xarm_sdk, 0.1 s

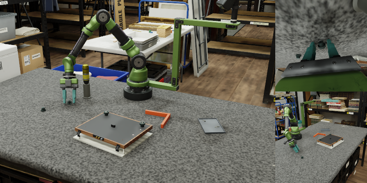R 288 -277 19, 36 21 -91, -51 86 -1, 40. Camera 1615 794 731, -84 -41 -36, -44 90 1
arm.set_servo_cartesian([288.1, -277.4, 18.8, -179.5, 24.5, -149.2])
arm.set_gripper_position(365)

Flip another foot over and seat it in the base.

arm.set_servo_cartesian([288.9, -276.1, 22.4, -179.8, 17.5, -146.8])
